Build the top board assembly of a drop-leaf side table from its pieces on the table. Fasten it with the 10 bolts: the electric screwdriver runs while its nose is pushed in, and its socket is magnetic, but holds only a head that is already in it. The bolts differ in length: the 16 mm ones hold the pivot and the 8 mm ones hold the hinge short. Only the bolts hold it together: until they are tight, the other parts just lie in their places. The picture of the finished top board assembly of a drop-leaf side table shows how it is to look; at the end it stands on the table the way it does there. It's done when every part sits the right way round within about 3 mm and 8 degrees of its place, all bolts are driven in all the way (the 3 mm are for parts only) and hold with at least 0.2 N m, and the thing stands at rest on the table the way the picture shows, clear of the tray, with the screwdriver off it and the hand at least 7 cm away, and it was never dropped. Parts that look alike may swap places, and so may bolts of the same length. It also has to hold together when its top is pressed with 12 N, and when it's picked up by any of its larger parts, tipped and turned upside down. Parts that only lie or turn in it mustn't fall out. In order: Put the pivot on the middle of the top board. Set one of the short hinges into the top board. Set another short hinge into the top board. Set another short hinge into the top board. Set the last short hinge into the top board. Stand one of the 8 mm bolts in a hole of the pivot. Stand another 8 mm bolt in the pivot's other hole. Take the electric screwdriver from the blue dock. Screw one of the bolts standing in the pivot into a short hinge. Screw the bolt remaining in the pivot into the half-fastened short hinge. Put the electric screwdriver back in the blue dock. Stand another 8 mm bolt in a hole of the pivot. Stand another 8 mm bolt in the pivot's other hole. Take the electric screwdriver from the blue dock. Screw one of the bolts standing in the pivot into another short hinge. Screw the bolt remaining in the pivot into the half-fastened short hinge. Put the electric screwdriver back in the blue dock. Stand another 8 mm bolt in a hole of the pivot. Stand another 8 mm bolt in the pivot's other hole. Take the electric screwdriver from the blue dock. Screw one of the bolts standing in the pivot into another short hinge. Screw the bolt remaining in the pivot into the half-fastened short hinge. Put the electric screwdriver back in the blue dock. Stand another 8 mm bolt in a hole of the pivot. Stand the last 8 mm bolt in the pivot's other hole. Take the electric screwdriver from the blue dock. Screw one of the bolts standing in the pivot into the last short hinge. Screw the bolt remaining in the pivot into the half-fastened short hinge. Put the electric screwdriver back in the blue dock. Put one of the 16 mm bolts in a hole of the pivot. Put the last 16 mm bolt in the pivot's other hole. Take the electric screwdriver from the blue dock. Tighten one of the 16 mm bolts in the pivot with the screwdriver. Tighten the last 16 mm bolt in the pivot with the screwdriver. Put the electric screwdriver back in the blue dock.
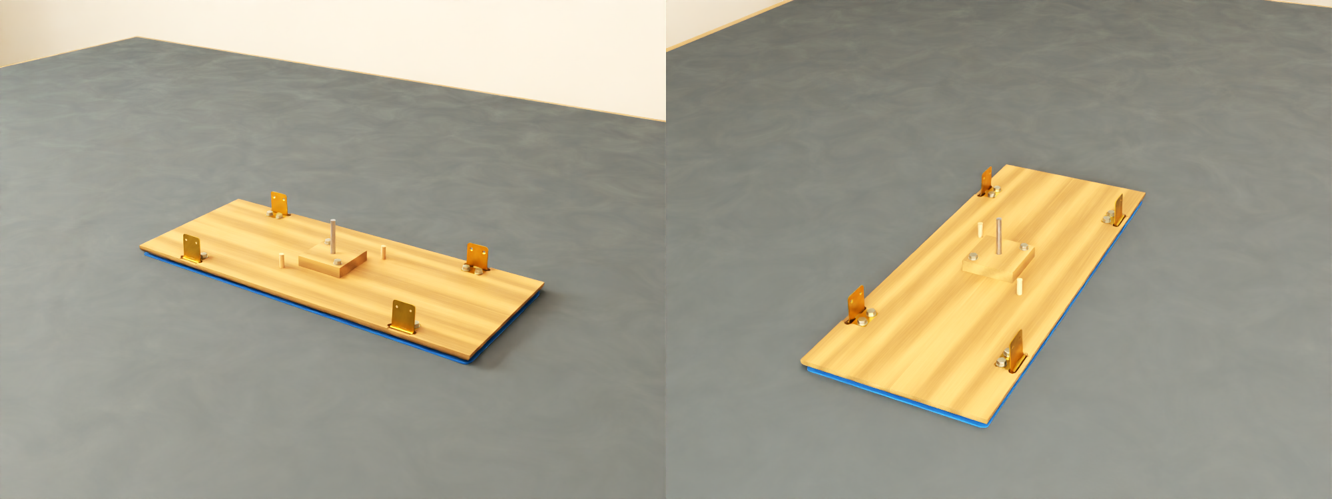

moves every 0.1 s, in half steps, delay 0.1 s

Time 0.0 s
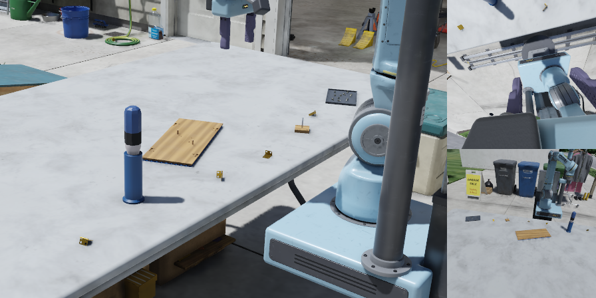C522 R504582588500600500560500580072e583516576

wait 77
R501490501
R504468507
R515470524500504500500
R528506553500508500500
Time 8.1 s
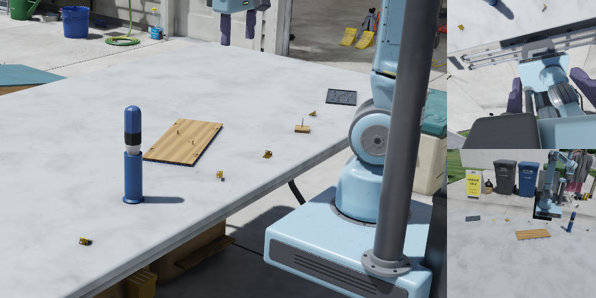C522 R504579589500600500560500580072e584516576

R535538575500512500500
R536548582500516500500
R536550582500518500500
R535548580500516500500
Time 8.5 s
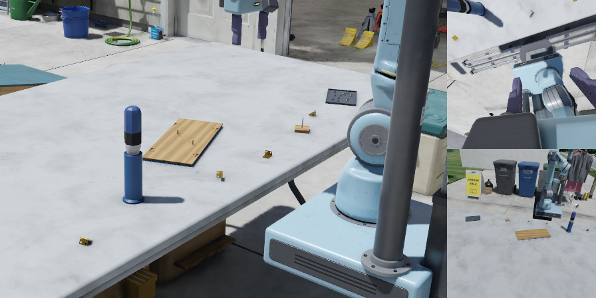C522 R511584603500600500567500574072e586516576

R533548579500518500500
R532546580501520499500
R530546582501522499500
R530548584500522500500
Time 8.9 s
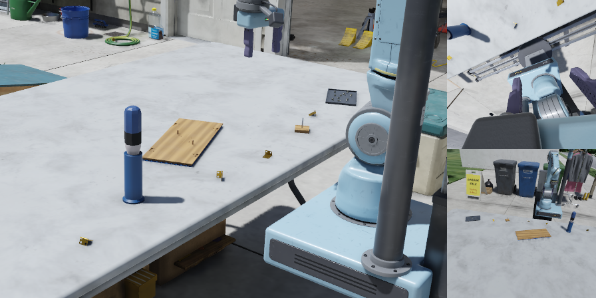C522 R519596623500600500578500563072e580516580

R533548584501522501500
R536550582503522500500
R537552580501524499500
R533550576500524500500
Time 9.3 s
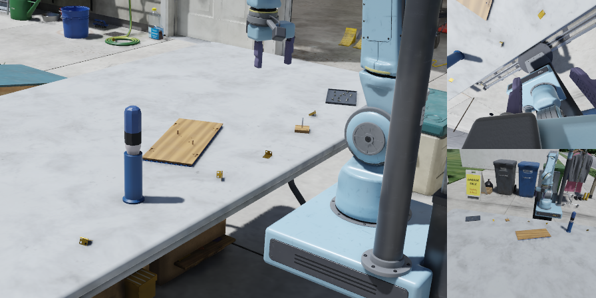C522 R526607642500600500587500549072e571517589

R532548574500524500476
R535548577501524499500
R535548580501524499500
R534550583501524501500
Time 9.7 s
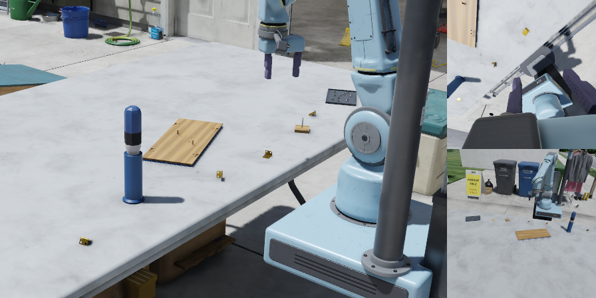C522 R532617657500600500594500534054e564520597

R533552582501524501500
R529552580500522500500
R527548579500522500500
R532550583501522499500
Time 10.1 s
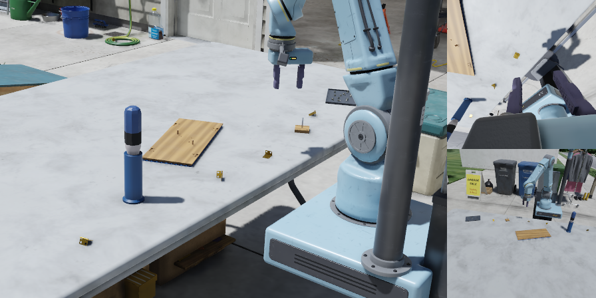C522 R539628674500600500598500517048e556526613

R535548580501520499500
R536548579501520501500
R537548580501518501500
R536548579500518500500
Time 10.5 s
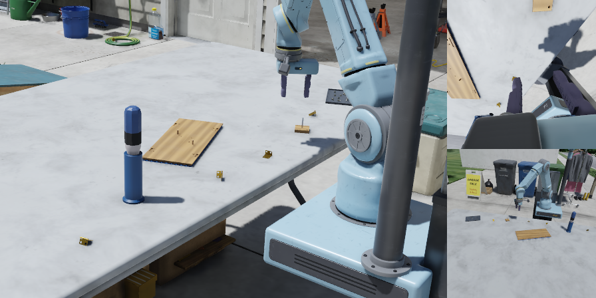C522 R546639692500600500600500501048e552536630

R529550572500516500500
R527552563501512499500
R521552549501510499500
R512550530501508501500
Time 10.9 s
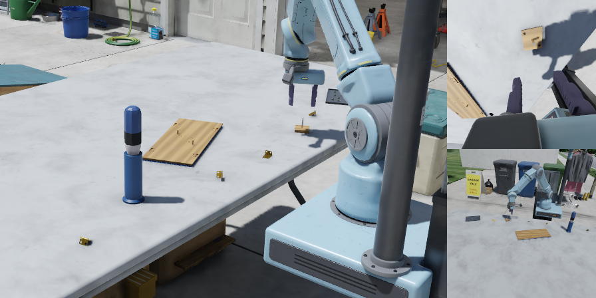C522 R553650708500600500599500490048e552548645

R505548517501506501500
R503540506
R500528500
R501512499
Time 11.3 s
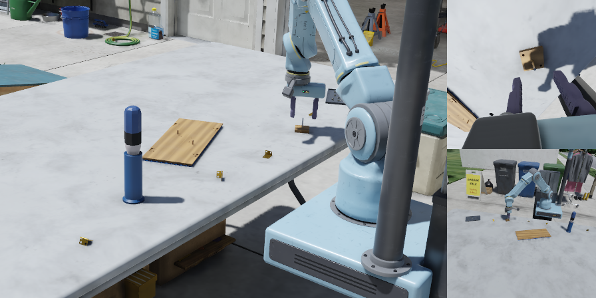C522 R555660713500600500599500485048e552555652

hold
hold
hold
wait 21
R500506503
